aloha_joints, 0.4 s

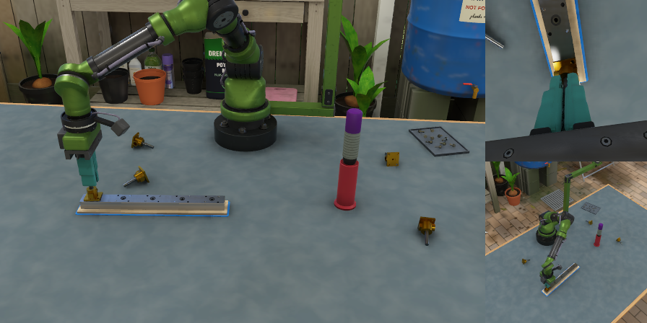R joints 2 48 -54 90 20 75 -1, 368 -291 75, -1 -1 -100, 100 7 -2, 6. Camera 1293 145 668, -86 -10 -50, -11 99 -1
[0.041, 0.839, -0.945, 1.577, 0.347, 1.315, -0.024, 0.07]

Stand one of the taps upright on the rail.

[0.038, 0.842, -0.944, 1.582, 0.352, 1.304, -0.019, 0.00]
